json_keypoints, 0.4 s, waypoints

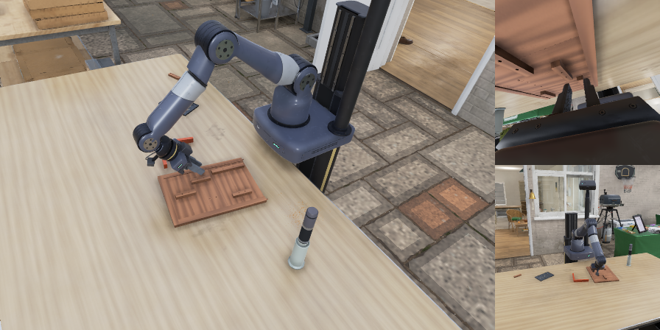R 458 34 813, -68 14 -72, -20 -98 -1, 25. Base. Camera 844 817 1641, -44 -59 -68, -84 54 8
{"arm": {"points": [539.8, 17.1, 899.3, 462.9, 56.5, 813.0, 453.9, 11.9, 812.7]}, "base": [0.0, 0.0, 0.000]}

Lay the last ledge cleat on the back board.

{"arm": {"points": [486.1, -122.5, 933.7, 439.2, -68.0, 835.0, 418.0, -108.2, 833.3]}, "base": [0.1, -0.1, 0.000]}
